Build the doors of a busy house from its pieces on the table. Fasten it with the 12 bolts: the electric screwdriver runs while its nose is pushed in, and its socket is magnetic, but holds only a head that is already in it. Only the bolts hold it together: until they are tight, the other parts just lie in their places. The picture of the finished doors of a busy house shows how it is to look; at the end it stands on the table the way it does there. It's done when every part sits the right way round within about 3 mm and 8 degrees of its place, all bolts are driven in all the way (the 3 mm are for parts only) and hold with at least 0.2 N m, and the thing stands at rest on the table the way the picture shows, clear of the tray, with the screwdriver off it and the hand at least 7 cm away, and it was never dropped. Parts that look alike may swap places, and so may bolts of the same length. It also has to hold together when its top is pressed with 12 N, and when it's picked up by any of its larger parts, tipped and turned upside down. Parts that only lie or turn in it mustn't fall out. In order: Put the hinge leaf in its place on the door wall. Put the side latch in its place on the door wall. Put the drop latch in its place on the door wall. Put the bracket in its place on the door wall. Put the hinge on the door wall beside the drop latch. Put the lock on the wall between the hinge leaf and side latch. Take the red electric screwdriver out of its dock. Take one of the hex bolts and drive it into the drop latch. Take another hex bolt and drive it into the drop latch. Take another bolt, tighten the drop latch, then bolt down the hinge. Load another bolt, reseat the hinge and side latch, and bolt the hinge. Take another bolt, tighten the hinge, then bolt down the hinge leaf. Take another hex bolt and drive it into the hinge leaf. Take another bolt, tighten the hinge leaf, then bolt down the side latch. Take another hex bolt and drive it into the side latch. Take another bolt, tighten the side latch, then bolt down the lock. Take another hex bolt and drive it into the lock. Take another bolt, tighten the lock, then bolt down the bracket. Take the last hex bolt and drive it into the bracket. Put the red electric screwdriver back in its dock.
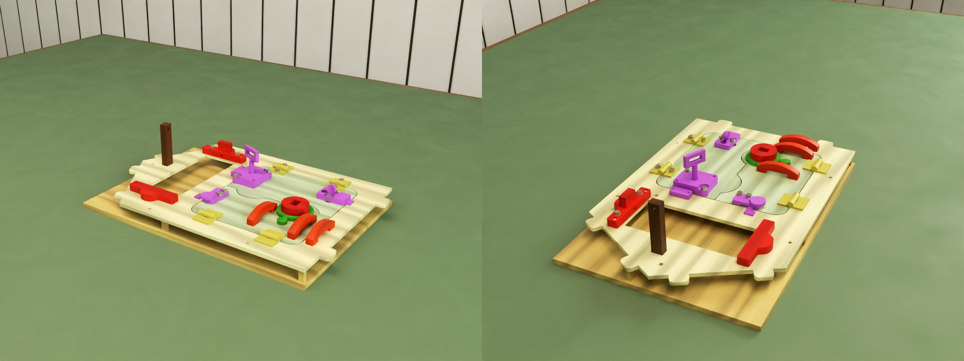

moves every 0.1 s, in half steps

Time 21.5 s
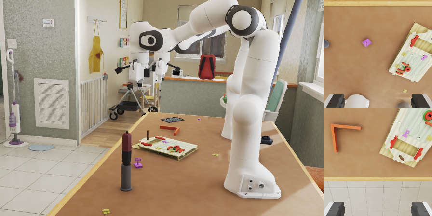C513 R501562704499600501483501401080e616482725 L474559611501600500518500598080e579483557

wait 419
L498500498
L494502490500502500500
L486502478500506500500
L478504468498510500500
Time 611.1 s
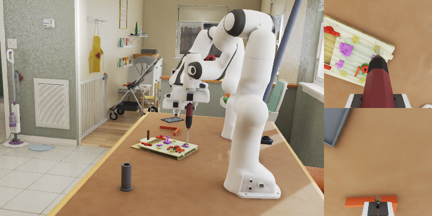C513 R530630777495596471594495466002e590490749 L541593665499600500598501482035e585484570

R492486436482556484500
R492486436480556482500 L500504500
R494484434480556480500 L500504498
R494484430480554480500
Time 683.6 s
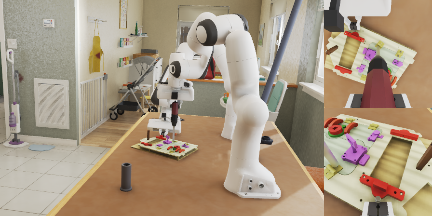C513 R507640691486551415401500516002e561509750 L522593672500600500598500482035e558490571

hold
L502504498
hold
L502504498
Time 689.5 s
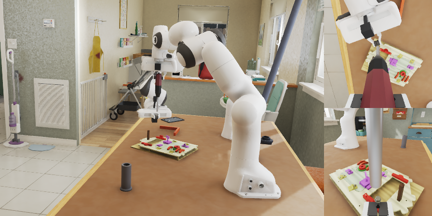C513 R498616703518510402402500482002e561516763 L498559703499600499598500482035e541510592

hold
hold
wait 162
L500498500
L500506500
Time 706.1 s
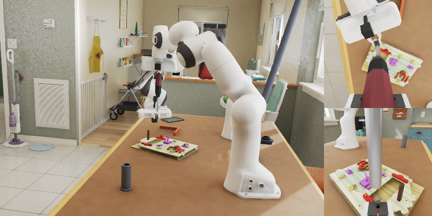C513 R498616703518510402402500482002e561516763 L498559703499600499598501482035e541510591

L500512500
L498514498
L498512498
R500498500 L498508498
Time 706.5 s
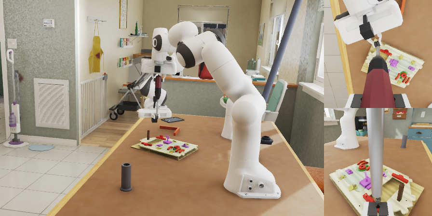C513 R498616703518510402402500482002e561516763 L498563703499600499598501482035e540510591

L498504500
L498502500
L500502500
L500502500
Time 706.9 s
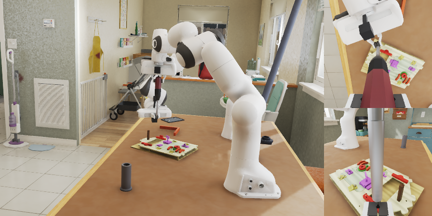C513 R498616703518510402402500482002e561516763 L497564703499600499598500482035e540510591

L500502500
L500504500
L502504500
L502506500
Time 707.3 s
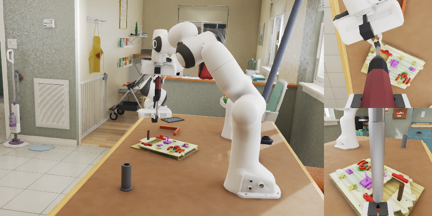C513 R498616703518510402402500482002e561516763 L498564703499600499598501482035e540510591

L502508498
L500508498
L500508498
L500510500
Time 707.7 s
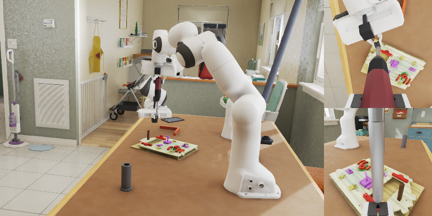C513 R498616703518510402402500482002e561516763 L498565703499600500598501482035e540510591

L500510500
L500512500
hold
hold
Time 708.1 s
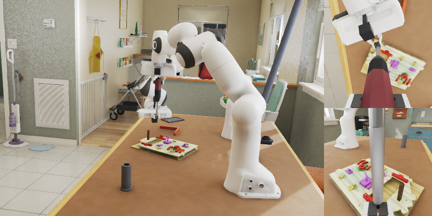C513 R498616703518510402402500482001e561516763 L497566703499600499598501482035e540510591

L500506498
hold
L502506500
hold
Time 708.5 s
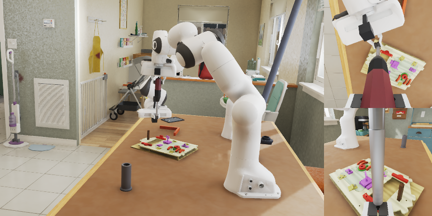C513 R498616703518510402402500482001e561516763 L498566703499600499598501482035e540510591

L500506500
L498502498
L498498498
L498498500
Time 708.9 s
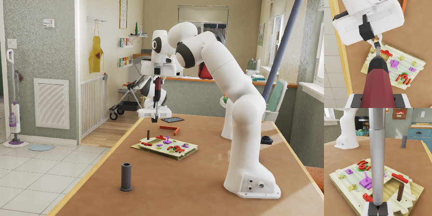C513 R498616703518510402402500482001e561516763 L497565703499600500598501482035e540510591

L500498500
hold
hold
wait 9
R500500500500500500514
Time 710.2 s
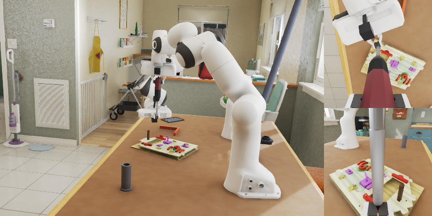C513 R498616703518510402402500482002e561516763 L497565703499600500598501482035e540510591

R500500500500500500510
L500496500
hold
hold
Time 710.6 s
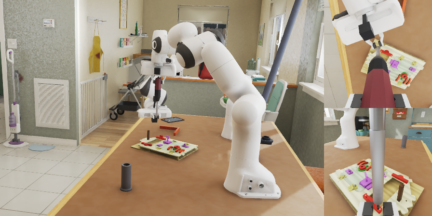C513 R498616703518510402402500482012e561516763 L497565703499600499598500482035e540510591

hold
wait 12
R500502512 L502494490
R496502530500500500497 L506488476
R498504554504500502506 L518494460
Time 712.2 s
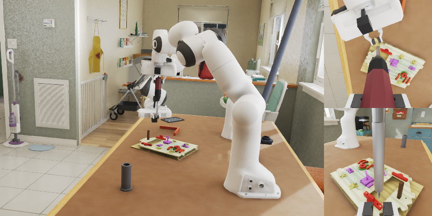C513 R497616706518510402402500482012e561516764 L498564700499600499598501482035e541508588

R502506572508500504500 L538512448
R512512586518500510500 L554532444
R522520592530498518500 L564544444e536456450
R528520596536496520500 L564550446
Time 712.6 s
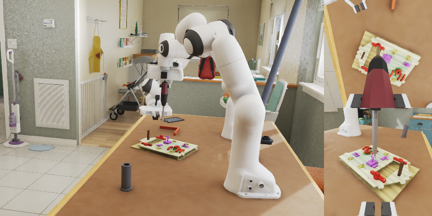C513 R500619723517524404402495481008e565513765 L508570689499600500598501482035e547497577

R533518600538494520500 L560548450
R533516600538494520500 L554542458
R528516598538494518500 L548536466
R527516600538492518500 L538528474
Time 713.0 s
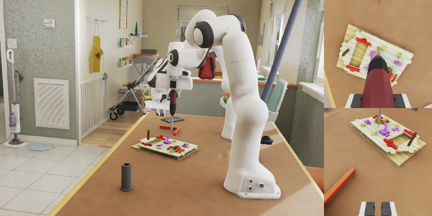C513 R506622742515548413404487476008e572505763 L519580681499600500598501482035e557491572

R525514600538490518500 L528524478
R529514602538490516500 L516520484
R531514604538490516500 L506520492
R531514606538490516500 L502516498
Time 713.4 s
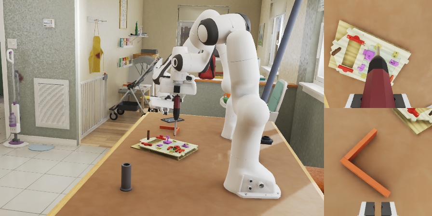C513 R512626767512573433408483465008e578500761 L524586676499600499598501482035e559490571

R531516606540490514500 L502512500
R533516606540490514500 L502504502
R533512606538488514500
R533514606538488512500e518494508
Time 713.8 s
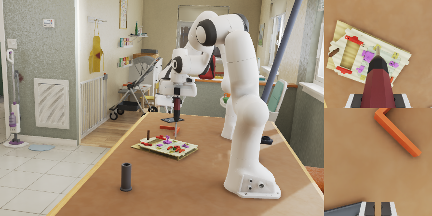C513 R518628787508588453412484454008e581498761 L525588676499600499598501482035e558490572

R531516606540488512500
R529516602540488510500
R522512592538488510500
R518510578534488508500
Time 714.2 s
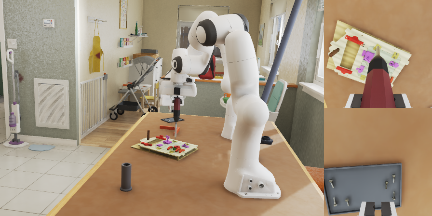C513 R525632812503598483419492442008e583498763 L525588676499600499598501482035e558490572

R516510566532488506500
R514514552524492504500
R512518540516496504500
R508520528
